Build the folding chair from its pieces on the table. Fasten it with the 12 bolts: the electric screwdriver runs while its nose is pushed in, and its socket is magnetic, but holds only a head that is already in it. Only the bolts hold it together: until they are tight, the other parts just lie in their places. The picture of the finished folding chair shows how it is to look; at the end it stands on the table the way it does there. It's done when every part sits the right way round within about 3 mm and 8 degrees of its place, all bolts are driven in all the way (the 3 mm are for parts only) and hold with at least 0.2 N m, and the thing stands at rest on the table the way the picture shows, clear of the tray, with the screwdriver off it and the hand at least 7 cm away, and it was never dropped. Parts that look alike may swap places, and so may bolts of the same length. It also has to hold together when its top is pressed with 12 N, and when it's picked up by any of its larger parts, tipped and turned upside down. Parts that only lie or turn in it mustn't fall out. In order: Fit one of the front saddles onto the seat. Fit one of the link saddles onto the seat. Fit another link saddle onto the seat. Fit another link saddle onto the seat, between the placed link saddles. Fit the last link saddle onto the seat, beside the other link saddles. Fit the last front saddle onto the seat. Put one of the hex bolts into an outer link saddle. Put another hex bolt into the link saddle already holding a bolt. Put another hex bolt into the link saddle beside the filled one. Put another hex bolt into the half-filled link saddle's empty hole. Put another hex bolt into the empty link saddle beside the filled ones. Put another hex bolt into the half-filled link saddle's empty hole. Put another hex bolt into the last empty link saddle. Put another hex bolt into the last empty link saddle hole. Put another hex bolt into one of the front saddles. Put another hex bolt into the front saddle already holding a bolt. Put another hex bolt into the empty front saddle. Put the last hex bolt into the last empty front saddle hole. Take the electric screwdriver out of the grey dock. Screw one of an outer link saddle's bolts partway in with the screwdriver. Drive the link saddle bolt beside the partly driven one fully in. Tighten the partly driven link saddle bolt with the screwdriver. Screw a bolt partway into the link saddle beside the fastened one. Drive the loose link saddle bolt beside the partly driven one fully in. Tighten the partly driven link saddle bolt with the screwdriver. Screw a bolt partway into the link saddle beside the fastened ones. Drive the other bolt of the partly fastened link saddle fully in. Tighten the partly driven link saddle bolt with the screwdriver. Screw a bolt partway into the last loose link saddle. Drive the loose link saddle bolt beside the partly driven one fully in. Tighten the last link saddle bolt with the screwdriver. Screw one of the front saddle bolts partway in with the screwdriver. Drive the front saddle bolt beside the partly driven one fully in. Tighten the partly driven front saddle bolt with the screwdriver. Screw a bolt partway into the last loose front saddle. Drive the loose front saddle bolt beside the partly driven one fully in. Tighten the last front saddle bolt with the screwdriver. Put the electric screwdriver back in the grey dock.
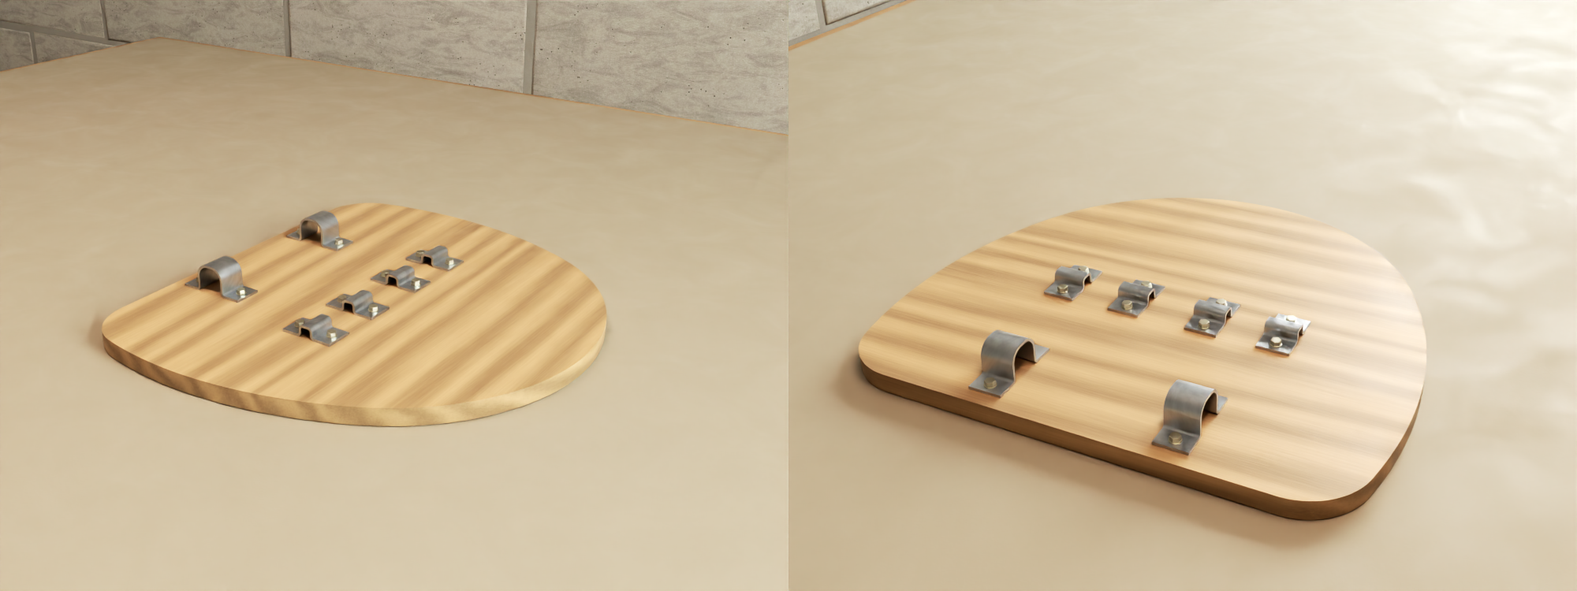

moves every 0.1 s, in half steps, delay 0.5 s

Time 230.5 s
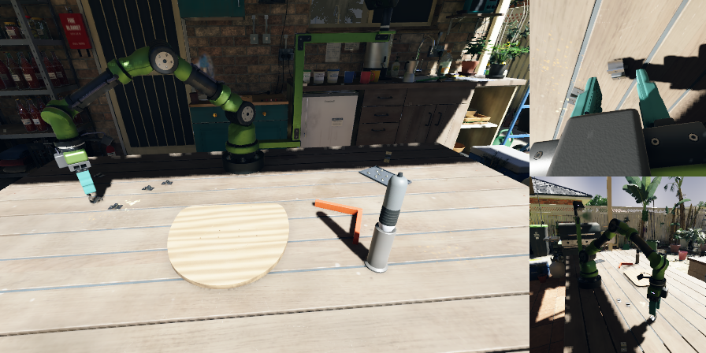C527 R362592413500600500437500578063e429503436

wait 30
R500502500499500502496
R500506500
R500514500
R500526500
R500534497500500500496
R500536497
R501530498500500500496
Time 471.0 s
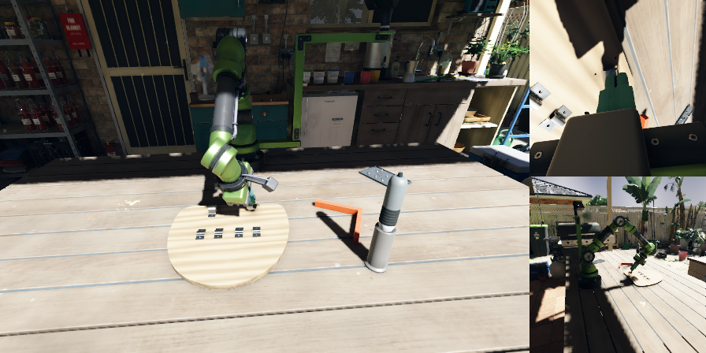C527 R488591390515582556497444583002e480496420

R503500503501444477500
R503500503504444477500
R503500503509444478500
R503498503510442480500
R503498503512444481500
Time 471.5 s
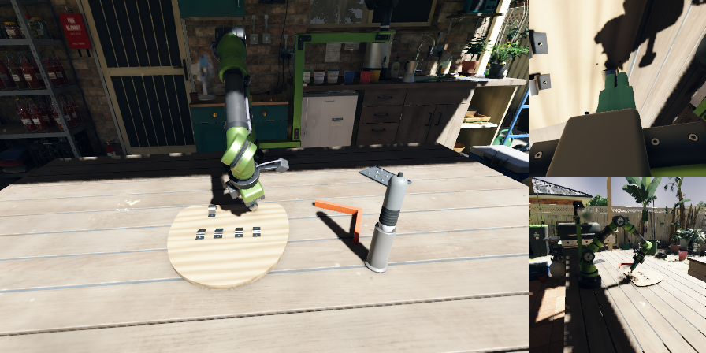C527 R489592390501584555443456569002e479496420

R503498503513444482500
R502498501516444485500
R502498501519446487500
R499498502521446489500
R499498502521446492500
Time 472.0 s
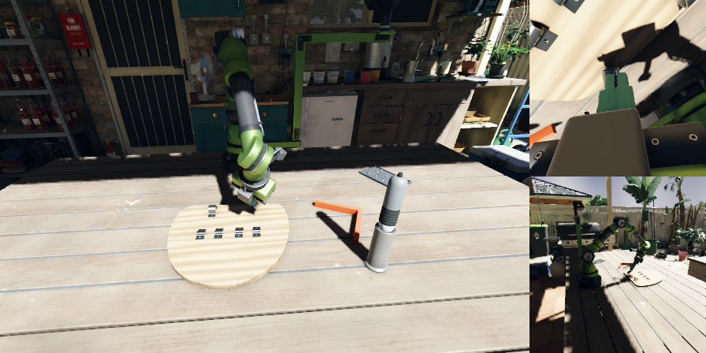C527 R490591391489581558411466531002e480499418

R499498502521446494500
R500498500522446496500
R500498500523446499500
R498496499521446503500
R497496497522448506500
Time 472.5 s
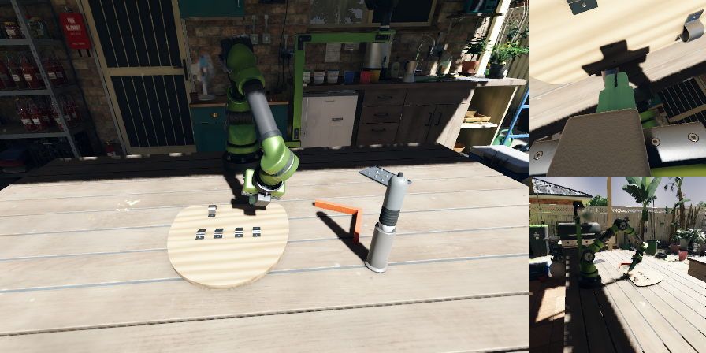C527 R490591391466573560406479472002e485503415

R498496496520448507500
R500496494518448510500
R498496493518448513500
R499496492517448515500e532502512
R502496491512448516500
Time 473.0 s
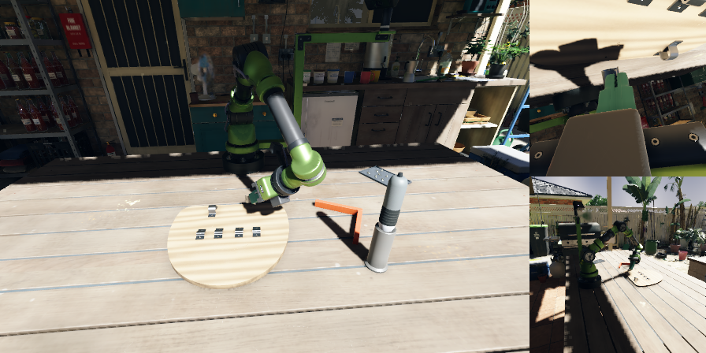C527 R489590391438561549432489428002e494506414

R502498491510450516500
R501504493507458517500
R502512494504466514500
R503522497503478508500
R501528498502488504500
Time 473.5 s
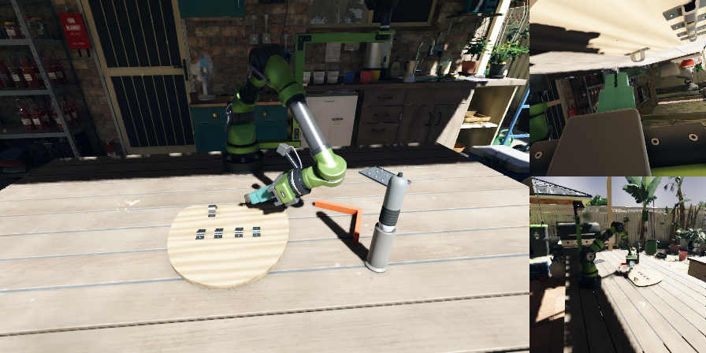C527 R489589390416548525470496405002e503506417

R501526498
R502518501500498500500
hold
R500502500
hold
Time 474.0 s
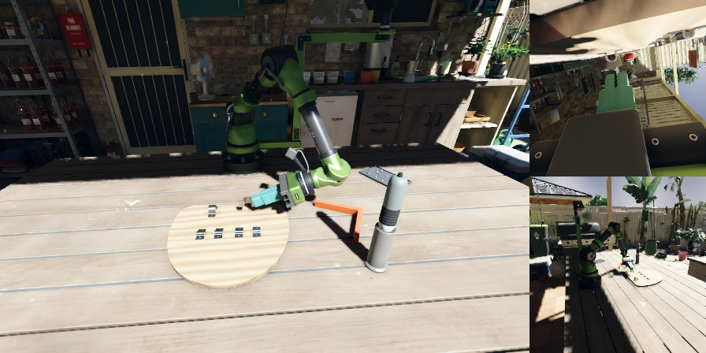C527 R490592388407536499501500400002e510509419

hold
hold
R500500500500500500508
hold
R500502500
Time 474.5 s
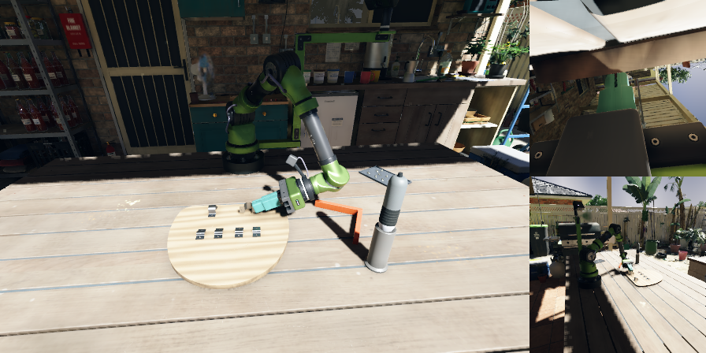C527 R490595388407536497503500400002e510510418

R500506500
R500510500
R500510500
R500510500
R500510500
R500500500
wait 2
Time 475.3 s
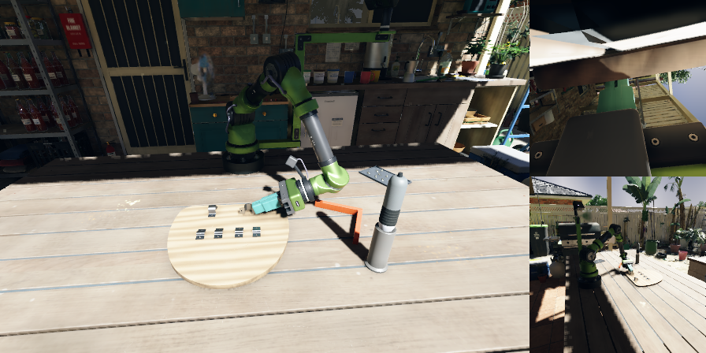C527 R490597388407536497503500400002e511512417

hold
hold
hold
hold
R500500500500500500514
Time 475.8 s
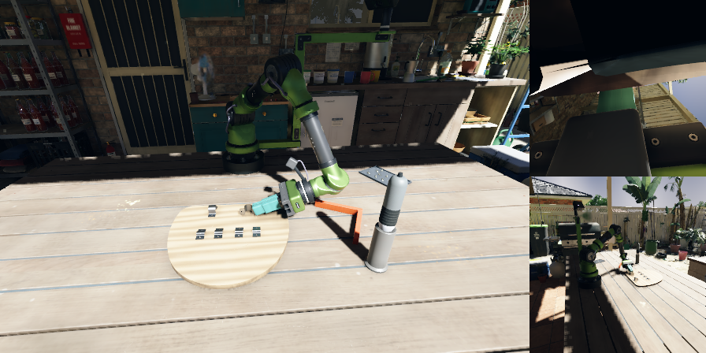C527 R490597388407536497503500400002e511512417

R500500500500500500511
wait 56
R500498500
R500492500
R500484500
R499476502500504497500
R497470503501512490540
R498476506499522480540
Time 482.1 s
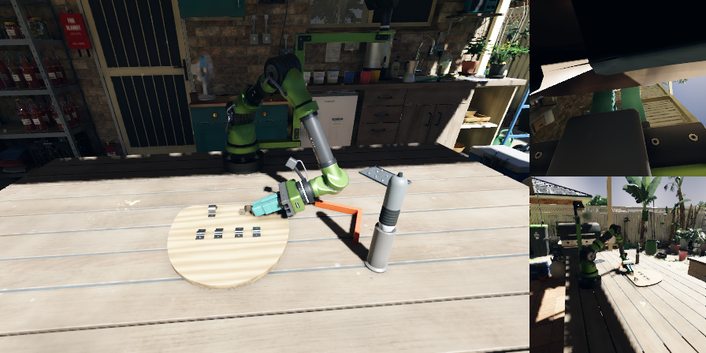C527 R490597388407536497503500400013e511512417

R499486510497530470540
R497498513493538462540
R497506513490544457540
R499508513487548454531
R502508513483548456500
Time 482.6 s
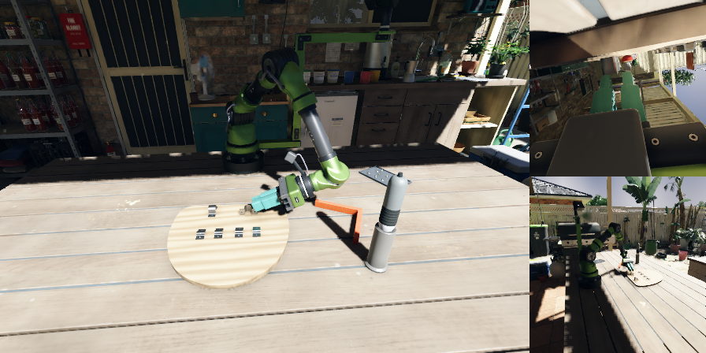C527 R490591389410543505495500400013e506506419

R502508510479546457500
R502508507475546459500
R500506506472546462500
R500504503469546465500
R499504502464548468500
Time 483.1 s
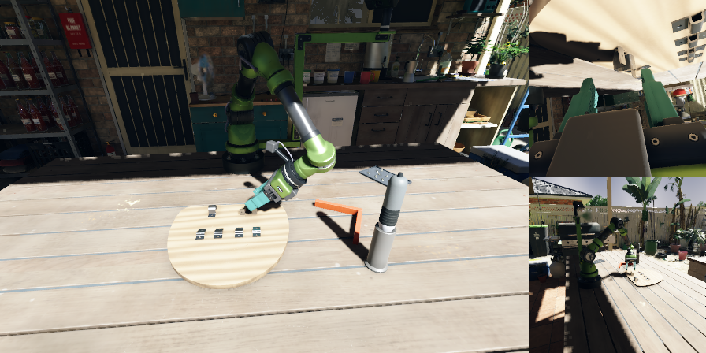C527 R489592392436572528460499408063e488497420

R498502499461548471500
R497500497462546474500
R495500496459546477500
R494498495456546480500
R492498493457544486500
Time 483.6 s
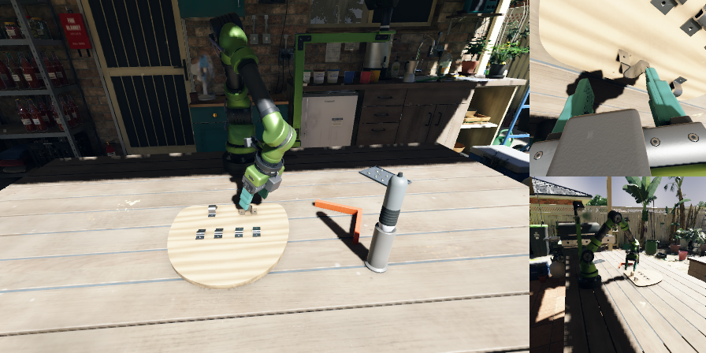C527 R489594393478595524425499434063e473486432

R491498492460542491500
R491498492463536494500
R493498496473526497500
R496498499483516498500
R500498500
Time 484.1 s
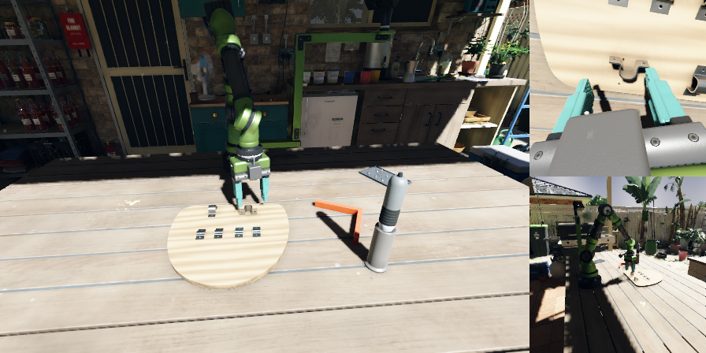C527 R488594392503599489404500473063e471478449

hold
hold
hold
hold
hold
